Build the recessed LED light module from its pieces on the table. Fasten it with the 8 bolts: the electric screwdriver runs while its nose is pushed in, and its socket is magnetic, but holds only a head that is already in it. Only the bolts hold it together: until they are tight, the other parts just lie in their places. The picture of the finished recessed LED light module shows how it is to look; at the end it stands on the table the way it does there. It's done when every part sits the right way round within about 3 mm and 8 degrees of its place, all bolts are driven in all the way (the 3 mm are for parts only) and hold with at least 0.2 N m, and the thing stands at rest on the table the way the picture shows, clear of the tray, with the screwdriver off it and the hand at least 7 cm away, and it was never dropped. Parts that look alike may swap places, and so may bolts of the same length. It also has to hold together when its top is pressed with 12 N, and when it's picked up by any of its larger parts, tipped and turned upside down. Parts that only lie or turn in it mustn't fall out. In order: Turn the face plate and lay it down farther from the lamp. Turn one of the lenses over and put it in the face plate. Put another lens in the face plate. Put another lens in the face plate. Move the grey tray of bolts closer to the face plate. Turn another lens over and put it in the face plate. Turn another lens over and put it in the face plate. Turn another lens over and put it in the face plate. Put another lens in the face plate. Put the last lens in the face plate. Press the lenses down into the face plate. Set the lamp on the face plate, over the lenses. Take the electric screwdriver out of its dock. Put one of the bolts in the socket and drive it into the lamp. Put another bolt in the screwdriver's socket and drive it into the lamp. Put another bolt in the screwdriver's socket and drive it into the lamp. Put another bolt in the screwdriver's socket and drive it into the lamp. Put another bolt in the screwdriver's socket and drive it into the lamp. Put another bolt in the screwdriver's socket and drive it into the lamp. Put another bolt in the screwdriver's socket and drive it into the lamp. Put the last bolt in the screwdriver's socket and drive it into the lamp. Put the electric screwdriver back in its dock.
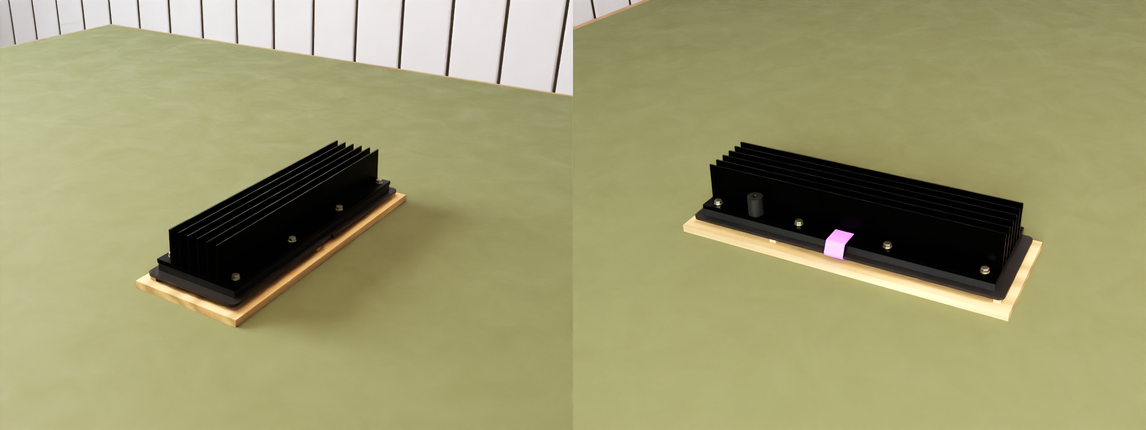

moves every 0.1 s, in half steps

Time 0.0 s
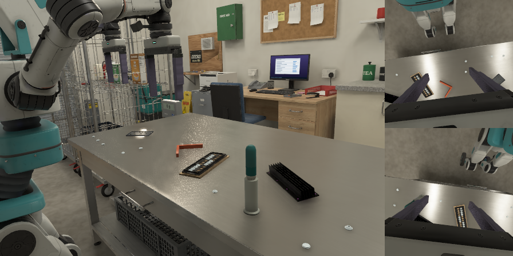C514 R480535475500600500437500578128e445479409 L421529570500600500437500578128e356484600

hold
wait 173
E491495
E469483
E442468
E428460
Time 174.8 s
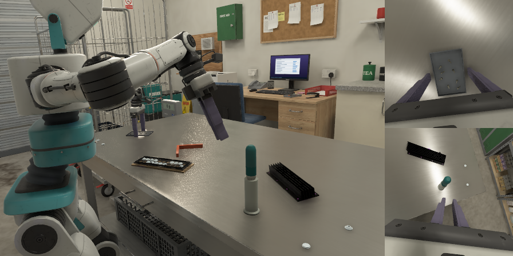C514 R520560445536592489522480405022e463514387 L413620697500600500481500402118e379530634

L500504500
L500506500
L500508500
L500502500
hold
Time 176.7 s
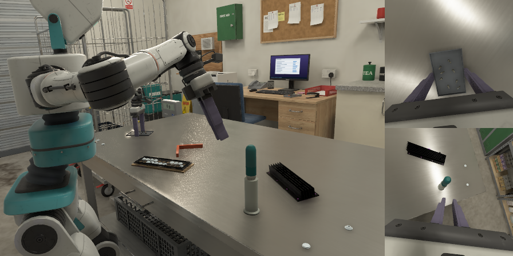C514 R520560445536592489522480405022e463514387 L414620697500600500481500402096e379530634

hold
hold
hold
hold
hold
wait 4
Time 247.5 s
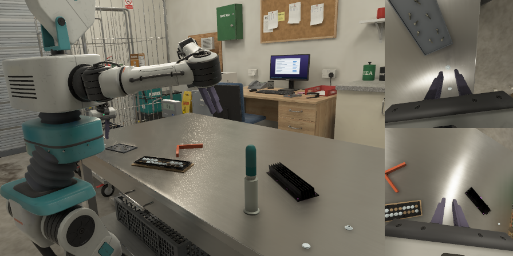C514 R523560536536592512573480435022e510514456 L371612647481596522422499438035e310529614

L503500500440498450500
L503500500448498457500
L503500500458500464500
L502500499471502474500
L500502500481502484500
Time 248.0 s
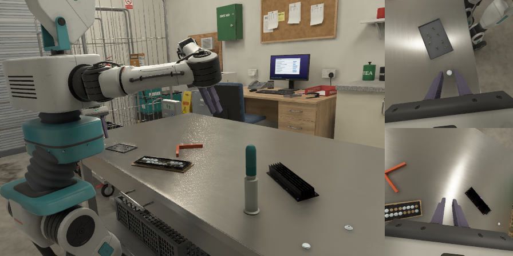C514 R523560536536592512573480435022e510514456 L371612647523593472422500437035e306532612

L500502500488500491500
hold
hold
hold
hold
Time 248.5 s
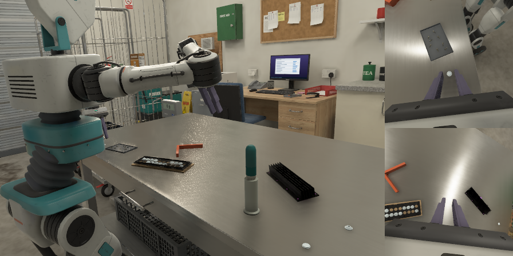C514 R523560536536592512573480435022e510514456 L371612647526591467422500437035e308533613

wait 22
L502500499
L500502497
L502506496
L503510498
L503510498
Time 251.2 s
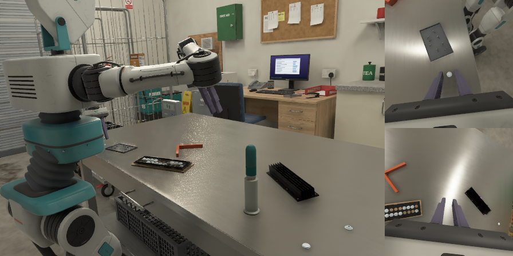C514 R523560536536592512573480435022e510514456 L372613647526591467422500437035e308533612

L503510498
L504510495
L504510495
L502510496
L503508498
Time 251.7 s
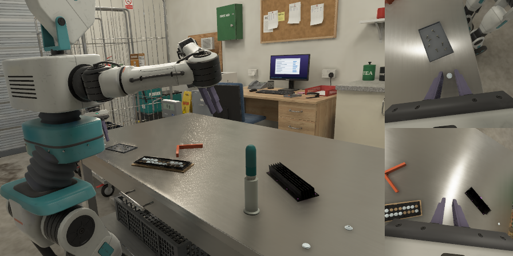C514 R523560536536592512573480435022e510514456 L372616646526591467422500437035e308534612

L503508498
L503510498
L503510498
L502506499
L500504500
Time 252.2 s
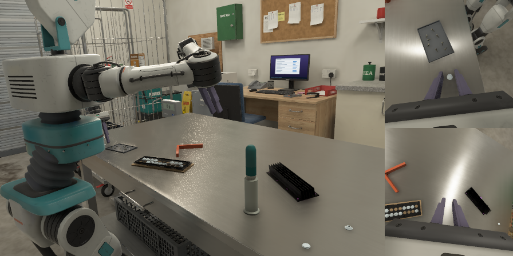C514 R523560536536592512573480435022e510514456 L373618645526591467422500437035e309535613

L500504500
L500504500
L500504500
L500504500
L499504498
hold
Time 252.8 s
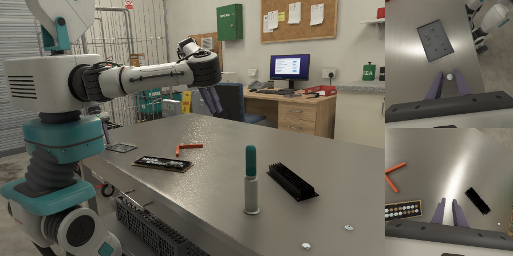C514 R523560536536592512573480435022e510514456 L373619645527591467422500437035e309536612

L500506500
L500508500
L500500500
hold
hold
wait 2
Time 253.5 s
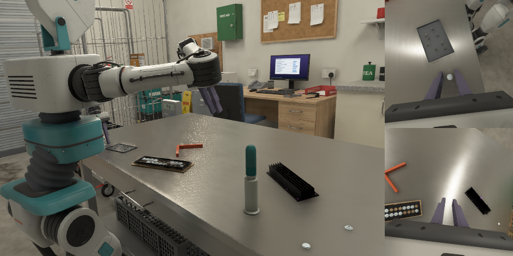C514 R523560536536592512573480435022e510514456 L373619645526591467422500437035e309536613

hold
L500500500500500500496
hold
L500500500500500500496
L499500498500500500496
hold
L500500500500500500496
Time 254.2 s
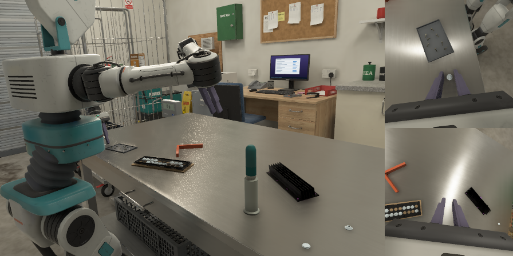C514 R523560536536592512573480435022e510514456 L373619645526591467422500437031e309536612

hold
hold
L500500500500500500496
hold
hold
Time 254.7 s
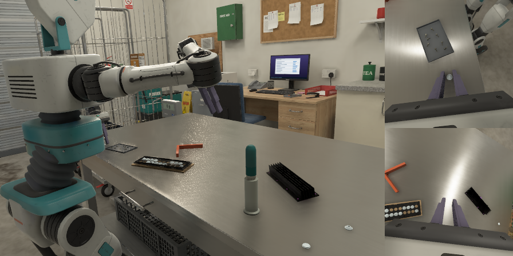C514 R523560536536592512573480435022e510514456 L373619645526591467422500437023e309536612

L500500500500500500496
hold
L500500500500500500496
hold
L500500500500500500496
hold
L500500500500500500496
L500500500500500500505
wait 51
R501496494 L500494500
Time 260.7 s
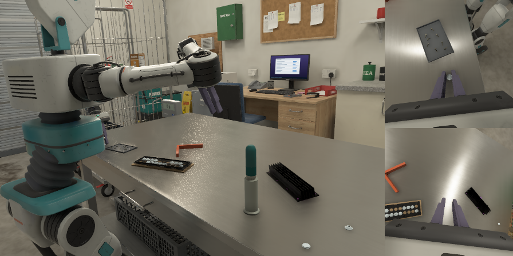C514 R523560536536592512573480435022e510514456 L373619645526591467422500437017e309536612

R504492485501502502500 L500484500
R511490464503504500500 L507470490499502498500
R520492443503506500500 L518460477496504498500
R527494423503506500500 L533458461495508496500
R530496410504506502500 L547462445494512495500
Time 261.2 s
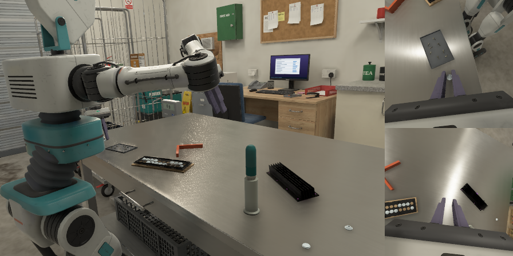C514 R527559526536592512571481432022e507516443 L376612642527590465421500439017e307533612

R533498403504506502500 L557472433492512496500
R533500401501506502500 L561480425491512494500
R533500401501506502500 L562486422491510494500
R532500399503506500500 L562492422491510494500
R529502399503508500500 L563496424491512494500e530506510
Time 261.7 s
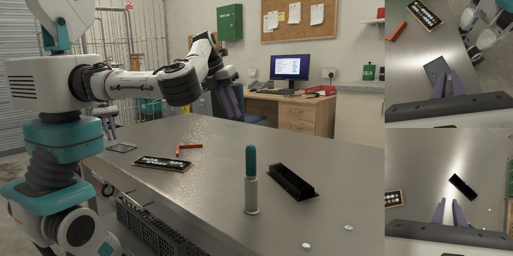C514 R536558499536592513567485428022e492520419 L392606622526586456415500448017e311535614

R529502399503508500500 L562498426492510496500
R530500400501506502500 L562498429492510496500
R529498401501506502500e447520459 L562498429492510496500
R527500403503506500500 L565500430492510496500
R530502403503506500514 L565500427492510496500
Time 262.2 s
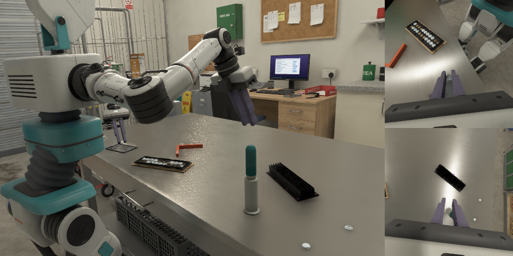C514 R545558469536592515563488423022e477526405 L411605600524581446409499458017e324537616

R529502401503508500500 L562500426492510496500
R526498401503508500500e467514482 L562498426492510496500
R529498401503506500500 L561500425492512496500
R530498403502506499500 L563504424492512496500
R530498403502508499500e486504495 L561506427491510494500
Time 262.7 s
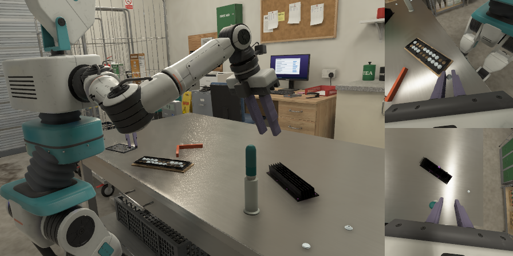C514 R552558444536592516558491419036e468528400 L427605581520576439405499468017e341544616

R529498401503508500500 L558510434492510496500
R529508401503508500500 L550512443493508498500
R527520403502508499500e496504498 L537512453493506498500
R525540417502508499500 L525508469496504498500
R523562433503508500500 L516504481499504498500
